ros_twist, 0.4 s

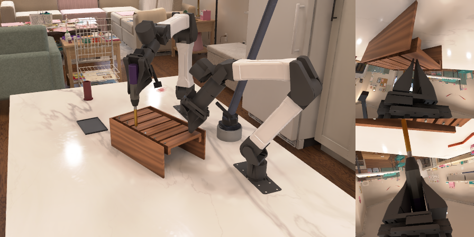R 390 22 1010, 62 60 -51, -70 72 0, 30. L 220 130 885, 56 -28 -78, 45 89 0, 5. Camera 699 1231 1443, -33 -86 -40, -93 36 0

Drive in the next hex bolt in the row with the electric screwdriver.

right_twist: {linear: {x: 0.000, y: 0.001, z: -0.005}, angular: {x: 0.01, y: -0.01, z: 0.00}}
right_gripper: {position: 0.020}
left_twist: {linear: {x: 0.000, y: 0.000, z: 0.000}, angular: {x: 0.00, y: 0.00, z: 0.00}}
left_gripper: {position: 0.005}
